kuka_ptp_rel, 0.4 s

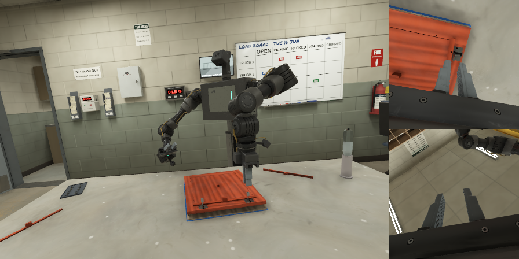R joints 40 34 -92 79 58 47 -103, 525 -114 177, 28 79 54, -94 34 0, 34. L joints 98 34 -122 68 -66 16 80, 617 393 110, 1 0 -100, 71 70 0, 13. Torso joints 723. Base. Camera 1211 677 428, -74 -65 -16, -65 76 -9

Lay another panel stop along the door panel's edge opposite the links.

R: PTP_REL {A1 0.02, A2 0.02, A3 -0.04, A4 0.06, A5 -0.01, A6 -0.04, A7 -0.06}
L: PTP_REL {A1 0.26, A2 0.80, A3 -0.33, A4 0.74, A5 0.25, A6 -0.11, A7 -1.60}
